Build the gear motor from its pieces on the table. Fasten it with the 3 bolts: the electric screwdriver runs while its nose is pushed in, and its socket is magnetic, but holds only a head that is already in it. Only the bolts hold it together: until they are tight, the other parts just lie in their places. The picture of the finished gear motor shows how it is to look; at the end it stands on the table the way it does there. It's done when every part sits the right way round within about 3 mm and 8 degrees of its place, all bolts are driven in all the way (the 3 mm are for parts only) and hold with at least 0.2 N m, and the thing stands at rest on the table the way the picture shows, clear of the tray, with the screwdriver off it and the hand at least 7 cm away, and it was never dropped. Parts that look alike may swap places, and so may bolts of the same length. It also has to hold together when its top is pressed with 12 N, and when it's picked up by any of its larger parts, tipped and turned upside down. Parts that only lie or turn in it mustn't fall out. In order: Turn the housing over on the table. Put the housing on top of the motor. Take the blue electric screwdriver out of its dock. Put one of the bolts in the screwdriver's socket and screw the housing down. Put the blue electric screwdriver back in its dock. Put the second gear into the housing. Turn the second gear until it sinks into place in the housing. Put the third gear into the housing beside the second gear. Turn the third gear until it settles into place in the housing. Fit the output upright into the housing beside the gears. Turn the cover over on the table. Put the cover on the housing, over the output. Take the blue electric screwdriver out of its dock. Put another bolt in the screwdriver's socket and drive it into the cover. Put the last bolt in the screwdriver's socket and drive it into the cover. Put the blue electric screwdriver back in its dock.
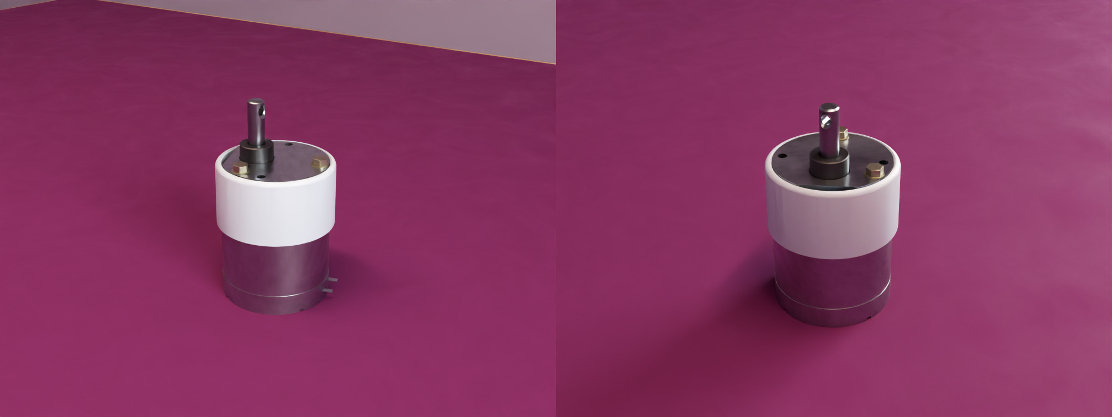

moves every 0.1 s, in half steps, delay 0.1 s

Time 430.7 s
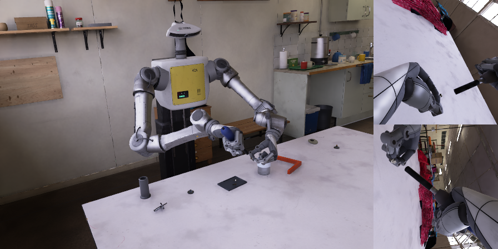C517 R539608494506560420592466482000t523565615i522542572m506541572r490535569e440619573 L560626525411538475461466586000t519456622i520443622m507451568r489453560e604611649

R505504509
R501500504
hold
hold
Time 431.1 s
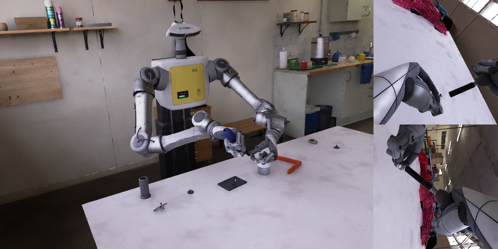C517 R540610495506560420592466482000t523565615i522542572m506541572r490535569e440620574 L560626525411538475461466586000t519456622i520443622m507451568r489453560e604611649

hold
hold
R500496503501500502500
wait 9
Rr499512490
hold
hold
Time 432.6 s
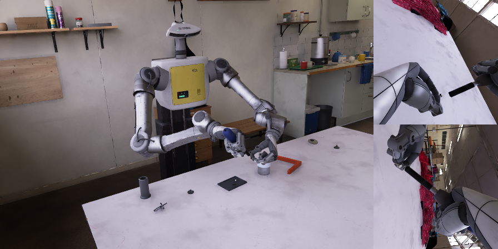C517 R540610495506560420592466482000t523565615i522542572m506541572r490535569e441620573 L560626525411538475461466586000t519456622i520443622m507451568r489453560e604611649

hold
hold
Rm499509491
hold
hold
hold
Ri501506488
Rr498512489
hold
hold
hold
hold
Rm500509491
Rr499512489
hold
hold
hold
hold
Ri500507488
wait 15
R501500502
R503504500r498511488
R506508501
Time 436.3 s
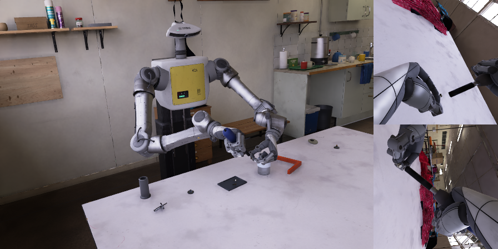C517 R541611495506560420592466482000t523565615i522542572m506541572r490535569e441620573 L560626525411538475461466586000t519456622i520443622m507451568r489453560e604611649

R507510502 Li501507496
R508508504
R507506505 L500496503
hold
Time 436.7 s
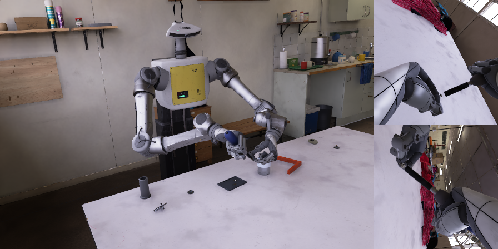C517 R542613495506560420592466482000t523565615i522542571m506541572r490534568e442621574 L560626525411538475461466586000t519456622i520443622m507451568r489453560e604611649

R501500504r499512489
R499498506
hold
R498498504
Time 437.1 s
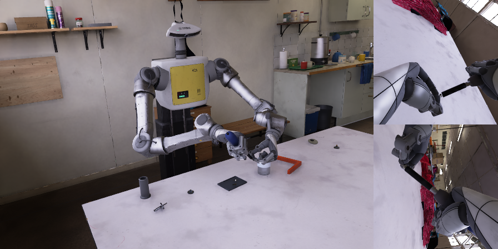C517 R543614495506560420592466482000t523565615i522542571m506541572r490534569e443621575 L560626525411538475461466586000t519456622i520443622m507451568r489453560e605611649

R498498501
R500498500r498512490
hold
R501496502
